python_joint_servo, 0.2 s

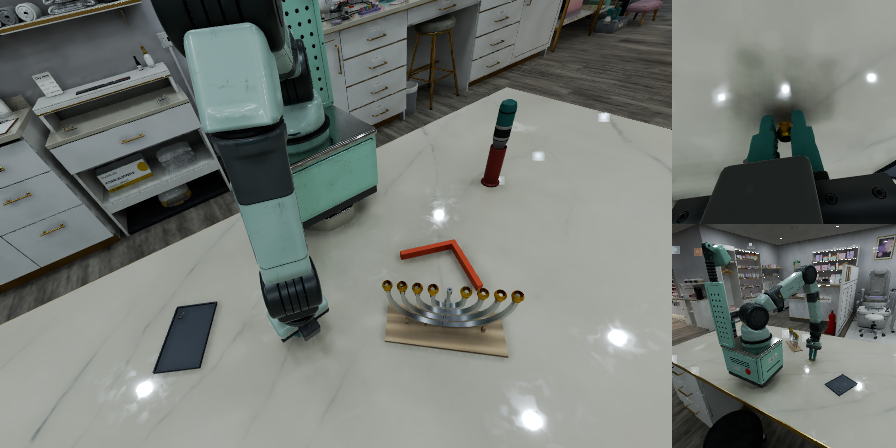R joints 25 57 -3 113 -13 26 -17, 304 -226 783, -30 -1 -95, 5 -100 0, 17. Camera 637 -253 1330, -67 29 -68, 51 84 -15
arm.servo_j([0.430, 0.996, -0.061, 1.975, -0.222, 0.452, -0.305])
arm.gripper.move(0.017)

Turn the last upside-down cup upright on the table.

arm.servo_j([0.388, 1.043, -0.081, 1.897, -0.220, 0.573, -0.282])
arm.gripper.move(0.014)
